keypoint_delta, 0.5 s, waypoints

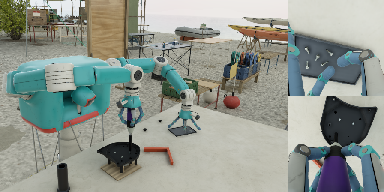R -36 447 971, 0 100 0, -26 0 97, 28, tips 0 -22 120, 20 0 119, 0 19 119, -21 0 120. L 269 648 1343, -1 100 0, -9 0 -100, 11, tips 0 12 111, 91 0 113, 0 -12 111, -90 0 114. Base. Camera 675, 1 32 95, 100 -5 0

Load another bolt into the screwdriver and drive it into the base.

R500502500498500515504500487t500526484i465495473m500470479r535495474 L500500500500500505500500496t500500500i504500496m500501500r497500497 B500500500
